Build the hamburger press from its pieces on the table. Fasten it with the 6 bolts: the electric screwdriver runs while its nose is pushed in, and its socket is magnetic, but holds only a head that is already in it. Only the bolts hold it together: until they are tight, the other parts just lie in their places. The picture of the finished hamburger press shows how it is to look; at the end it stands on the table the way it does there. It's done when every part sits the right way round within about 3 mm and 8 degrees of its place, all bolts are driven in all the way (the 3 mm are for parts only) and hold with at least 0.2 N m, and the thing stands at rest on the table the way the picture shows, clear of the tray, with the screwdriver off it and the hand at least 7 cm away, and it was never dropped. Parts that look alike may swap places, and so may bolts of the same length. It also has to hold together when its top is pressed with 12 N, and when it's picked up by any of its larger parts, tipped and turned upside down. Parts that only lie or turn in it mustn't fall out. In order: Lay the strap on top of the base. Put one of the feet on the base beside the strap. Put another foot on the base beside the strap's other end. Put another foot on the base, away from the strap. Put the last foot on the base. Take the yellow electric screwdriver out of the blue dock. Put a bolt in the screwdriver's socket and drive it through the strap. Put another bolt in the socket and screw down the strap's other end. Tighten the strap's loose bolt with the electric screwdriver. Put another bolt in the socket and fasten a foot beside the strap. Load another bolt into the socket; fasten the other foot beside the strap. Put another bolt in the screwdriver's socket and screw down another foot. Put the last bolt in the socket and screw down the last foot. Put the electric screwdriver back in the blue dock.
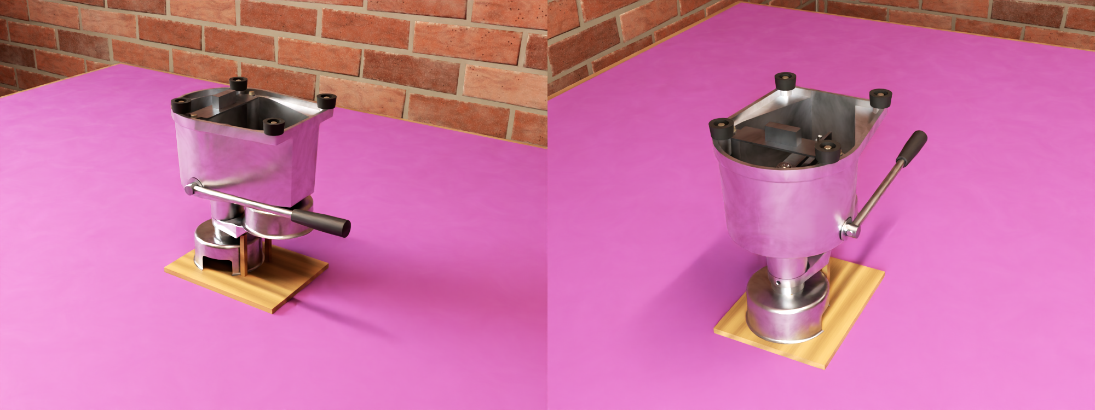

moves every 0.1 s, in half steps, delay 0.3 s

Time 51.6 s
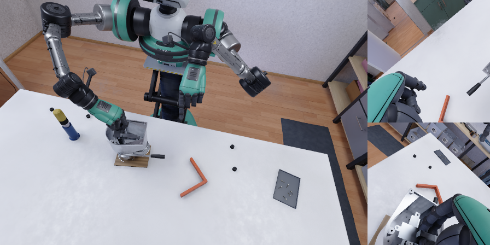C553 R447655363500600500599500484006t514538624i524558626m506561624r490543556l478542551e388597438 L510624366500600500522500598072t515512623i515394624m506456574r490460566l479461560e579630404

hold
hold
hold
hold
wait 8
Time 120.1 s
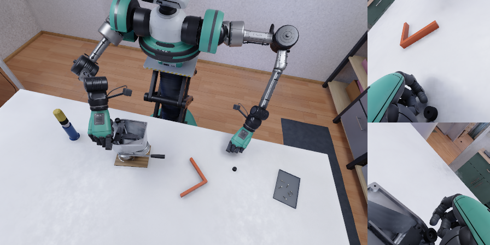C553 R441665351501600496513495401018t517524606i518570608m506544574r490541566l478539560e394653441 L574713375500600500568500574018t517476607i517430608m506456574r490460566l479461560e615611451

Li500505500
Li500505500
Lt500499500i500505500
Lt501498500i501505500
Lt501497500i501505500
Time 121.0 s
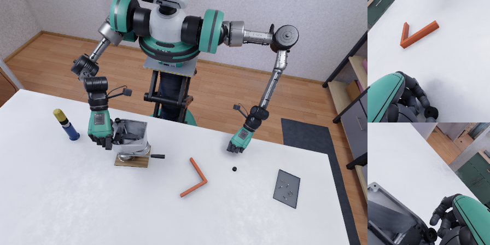C553 R441665351501600496513495401018t517524606i518570608m506544574r490541566l478539560e394653441 L574712375500600500568500574007t518470606i518440609m507456574r490460566l479461560e615611452

Lm500500497r500500497l501500497
Lt500495498i501508497m500500497r500500497l501499498
Lm500500497r500500497l501499498
Lm500500497r500500497l500500498
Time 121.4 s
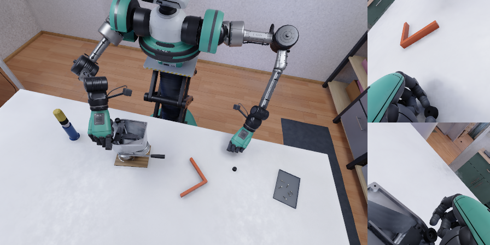C553 R441665351501600496513495401018t517524606i518570608m506544574r490541566l478539560e394653441 L574712375500600500568500574006t518469606i518439608m507456571r490460563l479461557e615611452

Lm500500497r500500497l500500498
Lm500500497l500500498
Lm500500497r500499498l500500498
Lm500500497r500499498l500499498
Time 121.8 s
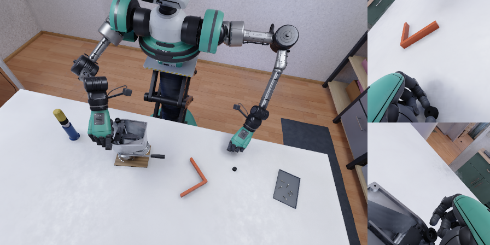C553 R441665351501600496513495401018t517524606i518570608m506544574r490541566l478539560e394653441 L574712375500600500568500574006t518469607i518440609m507456567r490460560l479460554e615611452

Lm500499498
Lr500499499l500499499
hold
Lr499499499
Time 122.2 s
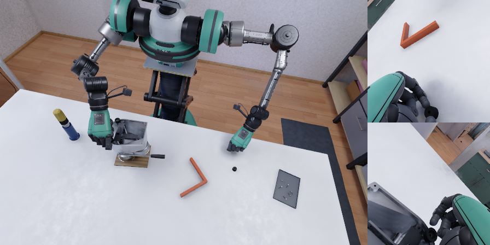C553 R441665351501600496513495401018t517524606i518570608m506544574r490541566l478539560e394653441 L574712375500600500568500574006t518469607i518440609m507456563r490459557l479459551e615611452

Lr499499499l500499500
Lr500498499
hold
Lr500499500
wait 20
R500492500 L499494502
R500484500 L499482502
R503466503499500497500 L498460499502498501500
R506452507497500492500 L493442497505496504500t500495497
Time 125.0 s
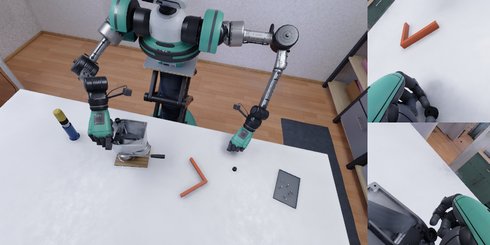C553 R441665351501600496513495401018t517524606i518570608m506544574r490541566l478539560e394653441 L574712375500600500568500574006t518469607i518440609m507455563r490457556l478458551e615611452

R512452513493500484500 L477430498514490508500
R518464520490498475500 L460426498523484513500
R523476524488498470500 L448430497528480515500
R525484525486500469500 L446432496528480515500
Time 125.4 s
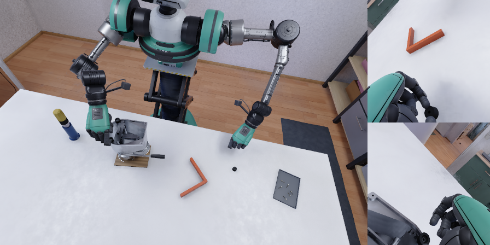C553 R442657351505600494512493401018t517524606i518570608m506544574r490541566l478539560e394651440 L573703375499600503566499575006t518469607i518440609m507455563r490457556l478458551e615607454

R527486523484500468500 L446434496530480516500
R527486525485498466500e492530542 L446436496530480516500
R527484525487498467500 L446436496530480516500
R525484525487498467500 L448436497530478516500
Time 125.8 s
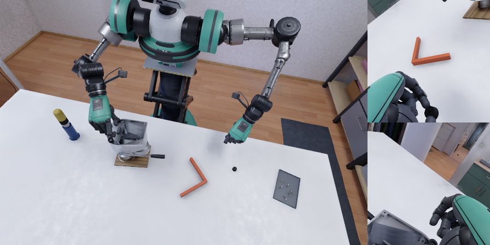C553 R448652356526595485510481402018t517524606i518570608m506544574r490541566l478539560e393656445 L562689375487597521556490582006t518468607i518440609m507455563r490457556l478458551e615605454

R527488525487498467500 L448440495530478516500
R527486525485500466500 L447444492528480515500
R529486526485500466500 L446448494528480517500
R526488527486498469500 L448450497530480518500
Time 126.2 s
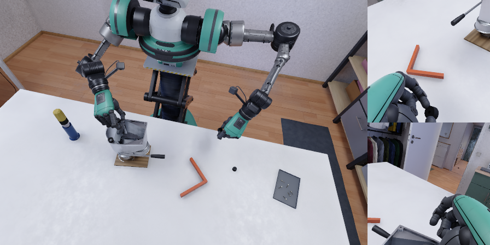C553 R454649361547585476506469405018t517524606i518570608m506544574r490541566l478539560e392663454 L550675375471588538544477587006t518468607i518440609m507455563r490457556l478458551e615608450

R526490527486498469500 L449452500530480516500
R527488525485498466500 L447454499530480516500
R530488522485498466500 L445458498528478515500
R528488522486500469500 L444460500528478515500
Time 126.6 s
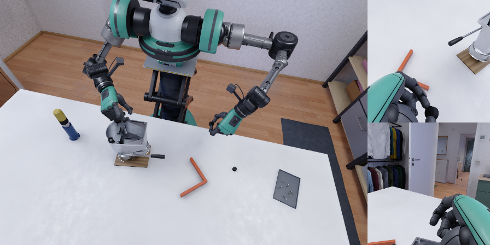C553 R461646366565569468498459409018t517524606i518570608m506544574r490541566l478539560e394670463 L538664375455574550535463586006t518468607i518440609m507455563r490457556l478458551e614615445

R530488522486500469500 L445462503530480516500i502508496
R530486522485498466500 L446462501530480518500
R532488523485498466500 L447466499530480518500
R531490525485498466500 L447470499528480515500
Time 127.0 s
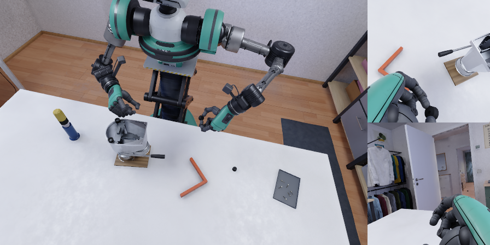C553 R467642370579548462488451413018t517524606i518570608m506544574r490541566l478539560e399678472 L526654375440557556527449582006t518468607i518440609m507455563r490457556l478458551e611622439

R529490524487498467500 L448472501528480515500
R530490522486500469500 L447472503530478516500
R533488519486500469500 L445470503530478518500
R541486516487500472500 L444468500530478518500e488510480
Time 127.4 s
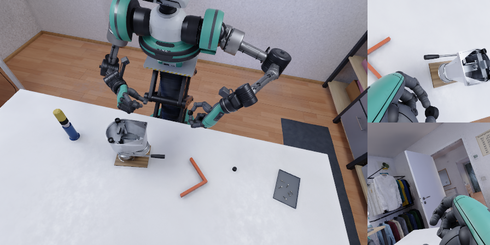C553 R474639375588524459477447419018t517524606i518570608m506544574r490541566l478539560e407683480 L514647375426537556522435573006t518468607i519440609m507455563r490457556l478458551e608627433

R549488502491498479500 L447470499528480515500
R549492489495498490500 L449472498528480515500
R540494485498500495500 L460478499523484513500
R528498489 L472486500516488508500
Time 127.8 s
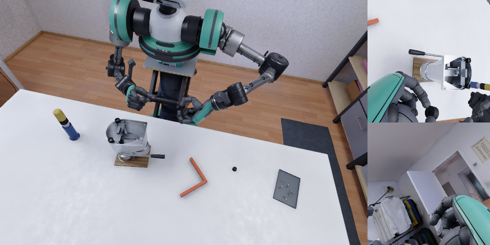C553 R482635379591501458466445424018t517524606i518570608m506544574r490541566l478539560e414687485 L502640375414516549521423561006t518468607i519440609m507455563r490457556l478458551e606630429

R515500495 L485492501
L493496502504498501500
hold
hold
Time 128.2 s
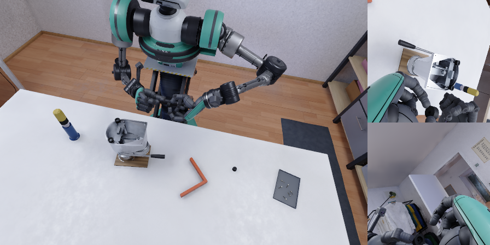C553 R490634376591497459464445424018t517524606i518570608m506544574r490541566l478539560e422689482 L495635374409503542521416551006t518468607i519440609m507455563r490457556l478458551e603632426

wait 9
R505500498
R513500494500498500500
R520498488
R523498485
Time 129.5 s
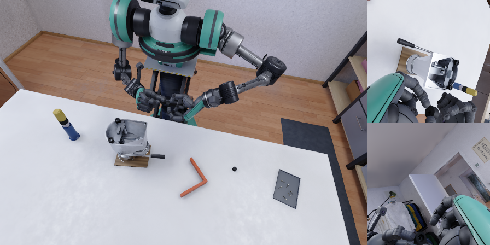C553 R490635376591497459464445424018t517524606i518570608m506544574r490541566l478539560e423689481 L494635375409502541521416550006t518468607i519440609m507455563r490457556l478458551e603632426

R525496486501500503500
R519498490
R510498495
hold
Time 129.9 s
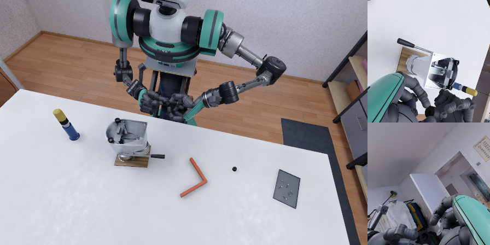C553 R493634374591497459465445424018t517524606i518570608m506544574r490541566l478539560e426689479 L494635375409502541521416550006t518468607i519440609m507455563r490457556l478458551e603632426

hold
R500500500t500501500i500499500
Rt500505500i500495500
hold
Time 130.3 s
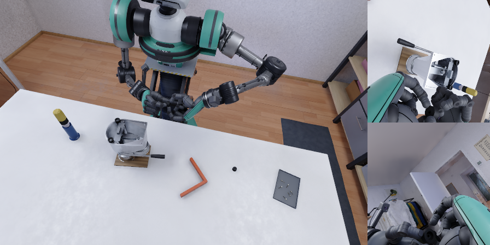C553 R496634372591499459465445424018t517524606i518570608m506544574r490541566l478539560e429689477 L494635375409502541521416550006t518468607i519440609m507455563r490457556l478458551e603632426

Ri500495500
Ri500495500
Rt500499500i501495500
Rt500496500i501495500
Rt500499500i500499500 Lt501495497
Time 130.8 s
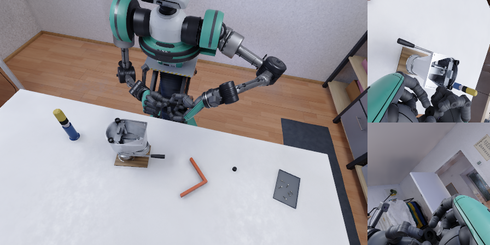C553 R496634372591499459465445424011t517528606i518565608m506544574r490541566l478539560e430689477 L494635375409502541521416550006t518468607i519440609m507455563r490457556l478458551e603632426

Rt500503499i500498498r500500499l501501499
Rt501506498i501496497m500500497r500500497l501500497
Rt501506498i501495497l501500497
Rm500500497r500500497l501500497
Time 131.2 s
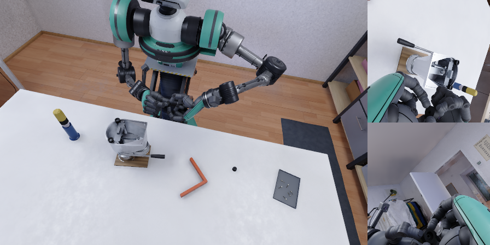C553 R496634372591498459465445424011t517526606i518561608m506544574r490541566l478539560e430689477 L494635375409502541521416550006t517468607i519440609m507455563r490457556l478458551e603632426

Rt500505499i501493498m500500497r500500497l501500497
Rt500505498m500500497r500500497
Ri501493497m500500497r500500497l500500498
Rm500500497r500500497l500500498
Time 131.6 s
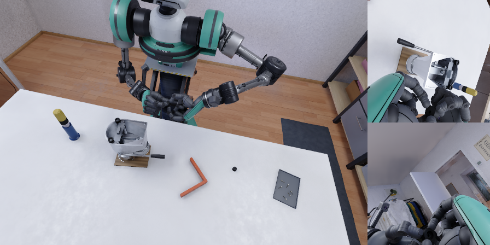C553 R496634372591499459465445424007t518530606i518561607m507544571r490540563l479539557e430689477 L494635375409502541521416550006t518468607i519440609m507455563r490457556l478458551e603632426

Rm500500497
Rm500500497r500501498l500501498
Rm500500497
Rm500501498
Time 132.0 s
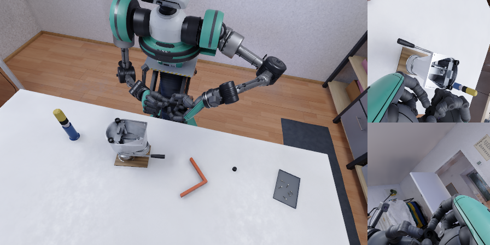C553 R496634372591499459465445424006t518531606i518561608m507544567r490540560l479539554e429689477 L494635375409502541521416550006t518468607i519440609m507455563r490457556l478458551e603632426

Rr499501499l500501499
Rt499504498
hold
Rr500501499l500501500
hold
Rr500501499
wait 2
